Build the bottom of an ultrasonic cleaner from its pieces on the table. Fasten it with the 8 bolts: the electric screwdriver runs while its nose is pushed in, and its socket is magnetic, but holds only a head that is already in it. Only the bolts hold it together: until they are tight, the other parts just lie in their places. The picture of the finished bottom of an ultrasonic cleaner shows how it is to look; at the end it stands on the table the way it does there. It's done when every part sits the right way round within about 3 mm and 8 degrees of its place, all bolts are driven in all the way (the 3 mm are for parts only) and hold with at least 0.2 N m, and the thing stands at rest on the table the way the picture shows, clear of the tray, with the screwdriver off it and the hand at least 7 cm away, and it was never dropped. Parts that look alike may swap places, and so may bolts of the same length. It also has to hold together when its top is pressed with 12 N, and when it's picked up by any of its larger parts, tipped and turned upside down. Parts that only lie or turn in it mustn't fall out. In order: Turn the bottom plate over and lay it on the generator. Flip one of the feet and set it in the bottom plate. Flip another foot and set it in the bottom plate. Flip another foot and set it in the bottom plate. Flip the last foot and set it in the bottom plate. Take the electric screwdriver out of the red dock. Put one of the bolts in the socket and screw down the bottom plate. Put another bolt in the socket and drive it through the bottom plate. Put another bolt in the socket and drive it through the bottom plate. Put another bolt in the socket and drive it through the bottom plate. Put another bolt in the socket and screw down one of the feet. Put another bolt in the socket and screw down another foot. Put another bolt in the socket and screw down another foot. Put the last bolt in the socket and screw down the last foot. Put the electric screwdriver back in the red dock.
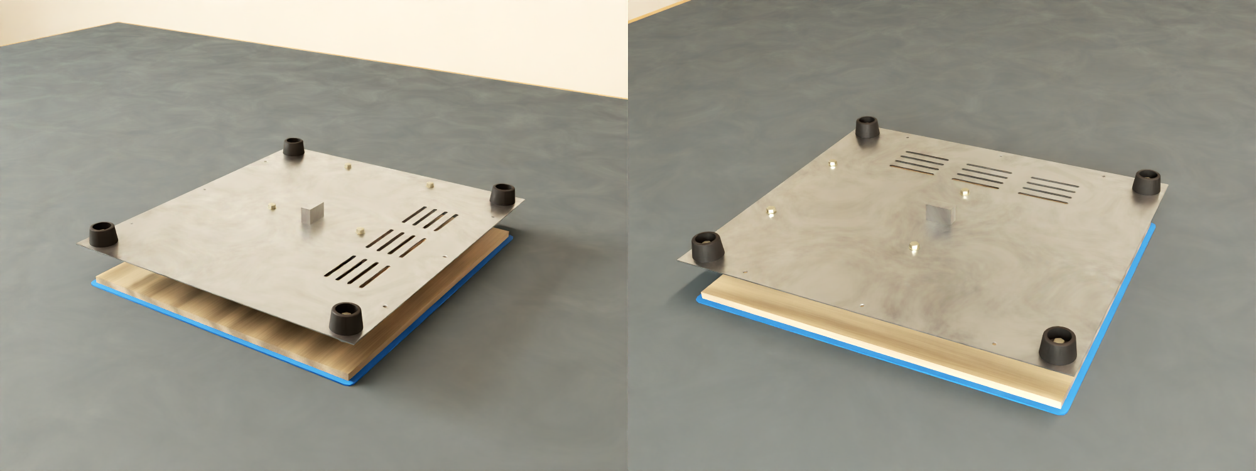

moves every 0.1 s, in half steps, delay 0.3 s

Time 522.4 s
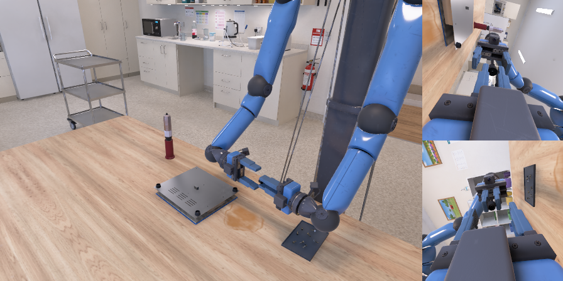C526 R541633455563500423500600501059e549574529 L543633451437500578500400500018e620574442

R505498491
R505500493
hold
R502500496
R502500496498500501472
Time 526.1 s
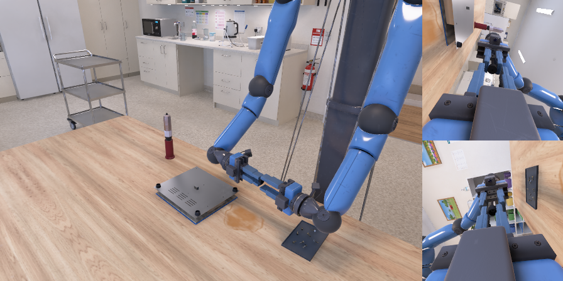C526 R543633452563500422500600500017e550574528 L544633450437500578500400500032e621574441

R483504517508500506500 L505500493
R477508526514500511500
R469514538522500518500
R453520554530500524500
R437522565538500531500
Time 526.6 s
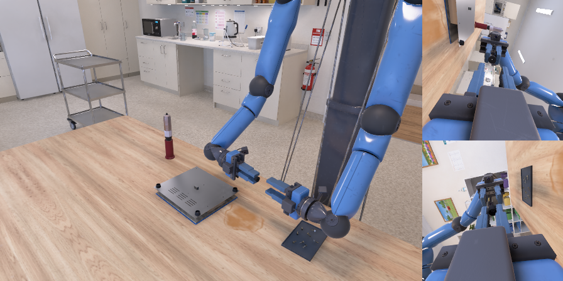C526 R539634456563506423497600505017e551575530 L548633445437500578500400500032e622574439

R432524571542500533500
R436526573542500533500
R433526573543500534500
R430526575545500536500
R428526577545498536500
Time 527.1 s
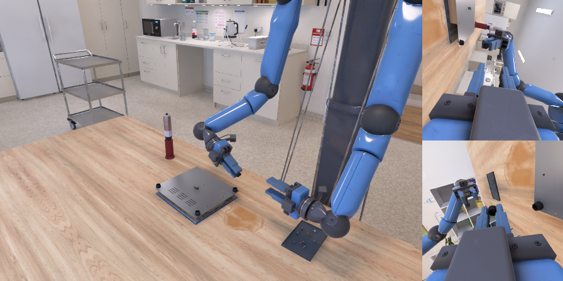C526 R524639472556546431472589536017e558577538 L548633446437500578500400500032e621574439

R430524578543498534500
R428524580543500534500
R424524580545500536500
R425520579545498536500
R432518571542498533500
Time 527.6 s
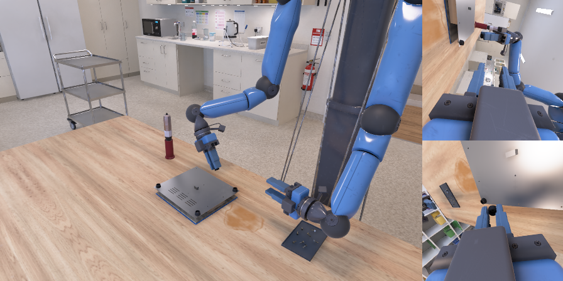C526 R502647496531587462446549568017e559577540 L548633446437500578500400500032e621574439

R443524560536500528500
R454528551529500523500
R469528535518498516500
R484524521510498510500
R492518509507500505500
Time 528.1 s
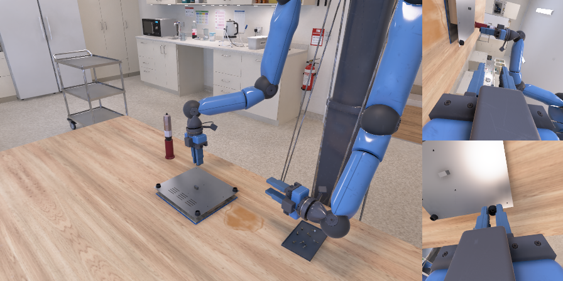C526 R485653515505600495438507578017e557577539 L548633446437500578500400500032e621574439

R497512503
R500506500
hold
hold
hold
